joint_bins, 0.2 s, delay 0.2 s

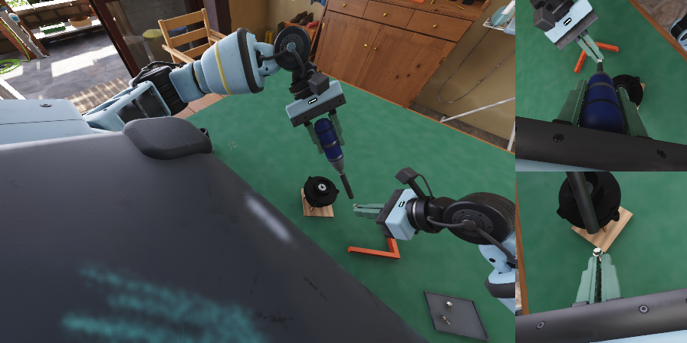R joints 92 31 -81 100 -95 59 -26, 480 -5 116, -1 57 -82, 100 0 -1, 4. L joints 89 50 -56 107 -71 74 -90, 478 141 260, -4 -70 -71, -65 56 -51, 37. Torso joints 430. Head 45 55. Camera 153 51 569, 41 41 -82, 71 -71 0

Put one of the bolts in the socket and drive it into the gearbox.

128 128 128 127 128 128 128 1 128 128 128 128 128 128 128 62 128 128 128
